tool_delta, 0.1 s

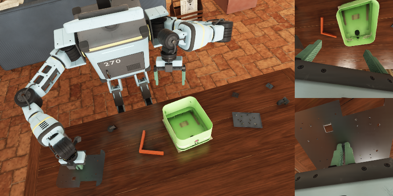R -476 1015 431, -5 100 0, 100 5 1, 8. L 7 749 703, -3 97 -26, 99 0 -12, 110. Base. Camera 1862, -10 77 63, 99 13 0

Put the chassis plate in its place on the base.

R517523472499500515493 L500500500
